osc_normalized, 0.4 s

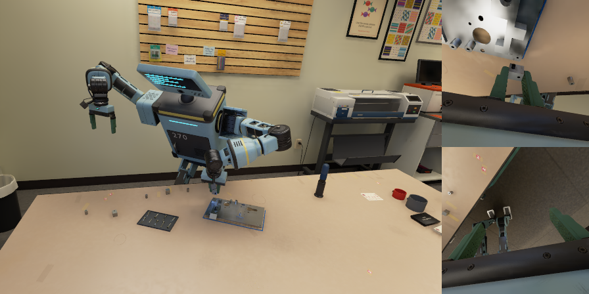R 415 -311 291, 0 0 -100, 0 -100 0, 110. L 355 271 71, -37 -5 -93, 13 -99 0, 24. Base. Camera 1358 619 731, -88 -29 -38, -34 94 7

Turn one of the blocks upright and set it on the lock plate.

[0.000, 0.000, 0.000, 0.000, 0.000, 0.000, -1.00, -0.014, 0.023, -0.027, -0.006, 0.001, -0.019, 0.71, 0.000, 0.000, 0.000]
